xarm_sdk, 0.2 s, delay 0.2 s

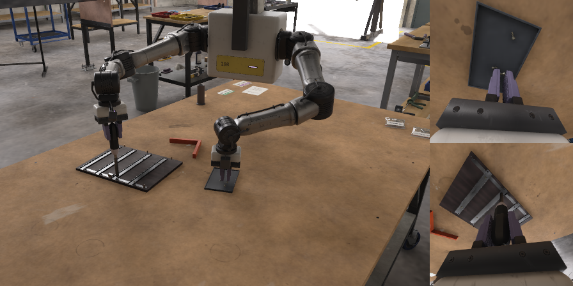R 669 -248 169, 4 4 -100, 76 -65 1, 27. L 559 110 35, -10 -3 -99, -26 96 0, 10. Base. Camera 1660 472 705, -85 -31 -43, -35 94 2
right.set_servo_cartesian([668.8, -248.5, 169.0, 179.7, -3.6, 49.7])
right.set_gripper_position(246)
left.set_servo_cartesian([559.1, 109.5, 35.0, 179.9, -6.1, -164.8])
left.set_gripper_position(88)
base.move(0.0, 0.0, 0.0)

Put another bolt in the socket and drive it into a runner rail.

right.set_servo_cartesian([644.1, -276.9, 166.7, 179.5, -17.9, 49.9])
right.set_gripper_position(0)
left.set_servo_cartesian([563.1, 110.6, 30.7, 180.0, -20.4, -164.7])
left.set_gripper_position(89)
base.move(-0.1, -0.2, 0.0)
